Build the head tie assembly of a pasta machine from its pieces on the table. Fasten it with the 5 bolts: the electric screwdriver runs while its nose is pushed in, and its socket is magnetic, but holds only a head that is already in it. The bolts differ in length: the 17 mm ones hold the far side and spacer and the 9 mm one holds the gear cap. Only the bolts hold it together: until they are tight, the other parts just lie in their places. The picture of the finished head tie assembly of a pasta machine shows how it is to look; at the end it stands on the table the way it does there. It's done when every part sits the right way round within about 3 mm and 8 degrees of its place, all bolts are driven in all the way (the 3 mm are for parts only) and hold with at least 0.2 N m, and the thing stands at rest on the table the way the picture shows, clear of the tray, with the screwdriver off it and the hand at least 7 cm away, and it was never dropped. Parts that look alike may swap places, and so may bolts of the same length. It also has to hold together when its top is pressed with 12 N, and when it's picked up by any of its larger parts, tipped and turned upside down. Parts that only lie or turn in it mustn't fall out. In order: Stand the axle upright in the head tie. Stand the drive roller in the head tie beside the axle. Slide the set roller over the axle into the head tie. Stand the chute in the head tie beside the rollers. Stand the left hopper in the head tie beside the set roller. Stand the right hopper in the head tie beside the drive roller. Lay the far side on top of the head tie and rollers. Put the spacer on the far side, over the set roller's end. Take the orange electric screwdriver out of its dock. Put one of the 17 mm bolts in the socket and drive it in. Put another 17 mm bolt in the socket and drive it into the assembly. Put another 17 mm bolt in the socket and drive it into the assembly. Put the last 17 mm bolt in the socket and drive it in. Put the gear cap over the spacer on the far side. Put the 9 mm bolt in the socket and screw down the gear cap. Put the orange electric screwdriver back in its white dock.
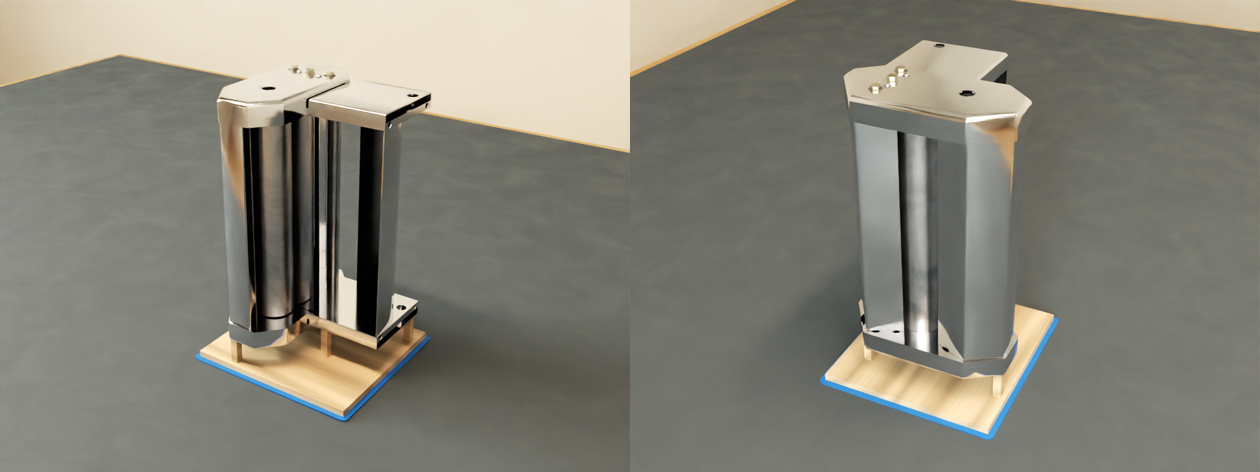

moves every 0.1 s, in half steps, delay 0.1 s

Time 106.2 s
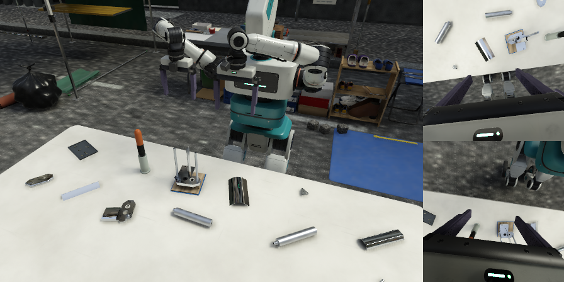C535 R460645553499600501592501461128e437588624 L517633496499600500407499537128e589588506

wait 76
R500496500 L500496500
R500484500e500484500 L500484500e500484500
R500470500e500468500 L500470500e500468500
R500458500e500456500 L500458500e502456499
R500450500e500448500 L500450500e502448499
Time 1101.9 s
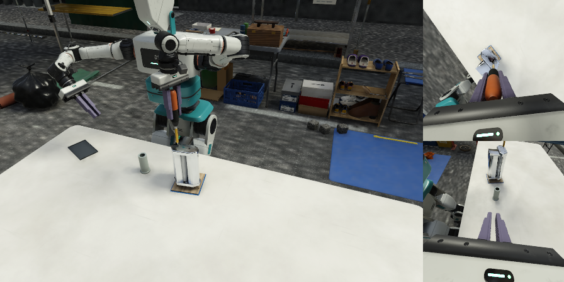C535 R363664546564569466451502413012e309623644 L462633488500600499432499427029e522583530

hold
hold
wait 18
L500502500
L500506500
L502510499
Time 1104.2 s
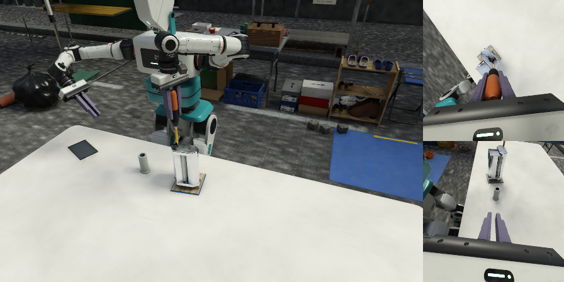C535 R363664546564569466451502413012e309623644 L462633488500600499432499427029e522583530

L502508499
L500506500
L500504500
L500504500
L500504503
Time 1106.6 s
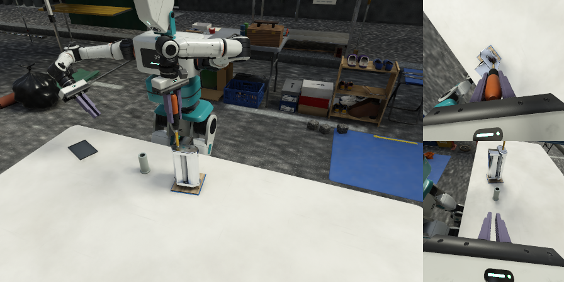C535 R363664546564569466451502413012e309623644 L462637488500600499432499427029e523585530

hold
L500498503
hold
hold
L500498500
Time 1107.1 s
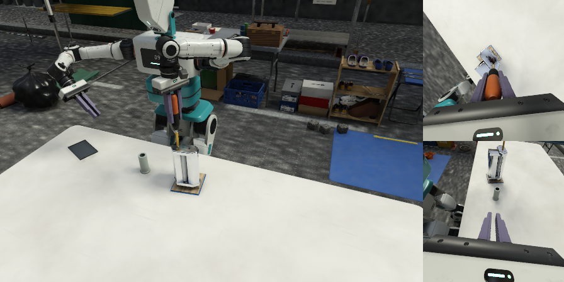C535 R363664546564569466451502413012e309623644 L462637488500600499432499427029e523585530

hold
L500500500
L500504500
L500510500
L500512500
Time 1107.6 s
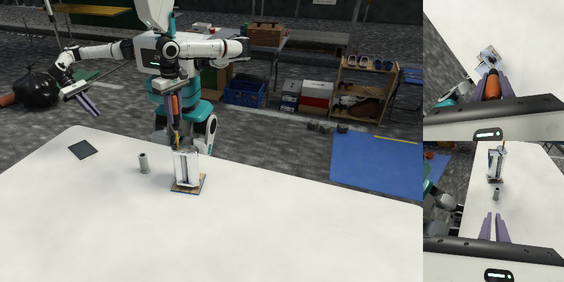C535 R363664546564569466451502413012e309623644 L462637488500600499432499427029e523585530

L500516500
hold
L502512499
hold
L501514502
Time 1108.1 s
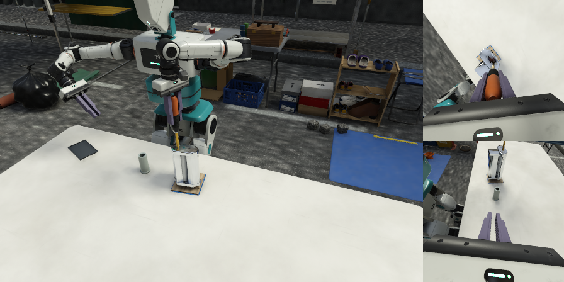C535 R363664546564569466451502413012e309623644 L462639488499600498432498427029e523586530

hold
L502514499
L502516499
L500516500
hold
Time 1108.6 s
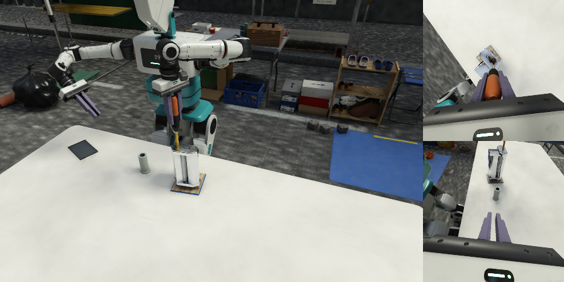C535 R363664546564569466451502413012e309623644 L462639488500600498432498427029e523586529

L502516499
hold
hold
L503516500
hold
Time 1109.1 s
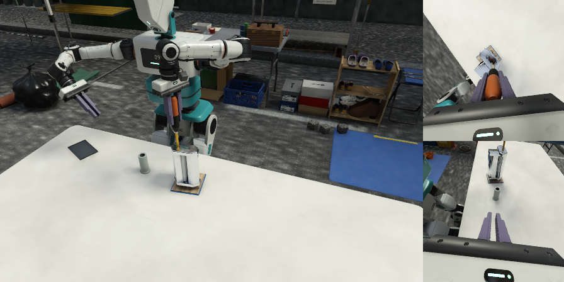C535 R363664546564569466451502413012e309623644 L462639488500600498432498427029e523586529

hold
L501516502
hold
L500516500
hold
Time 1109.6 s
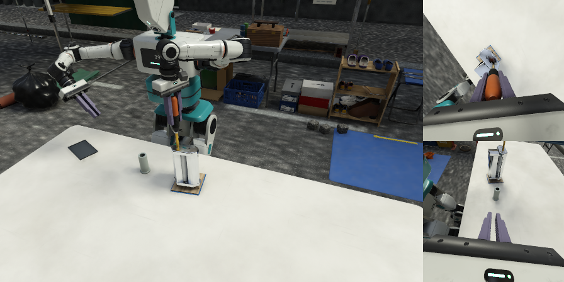C535 R363664546564569466451502413012e309623644 L462639488500600498432498427029e524586530

L502516499
hold
hold
hold
L503516500
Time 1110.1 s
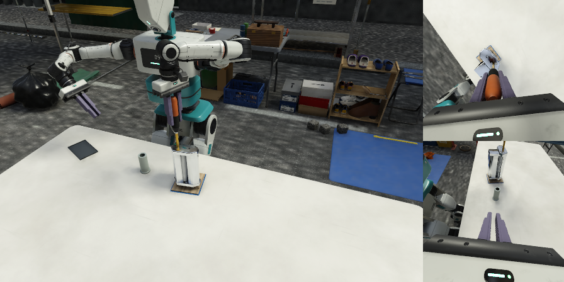C535 R363664546564569466451502413012e309623644 L462639488500600498432498427029e523586529

hold
L502518499
hold
hold
hold
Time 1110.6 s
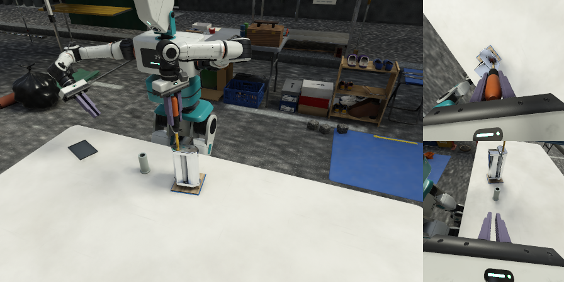C535 R363664546564569466451502413012e309623644 L462639488500600498432498427029e523586529

hold
hold
hold
hold
hold
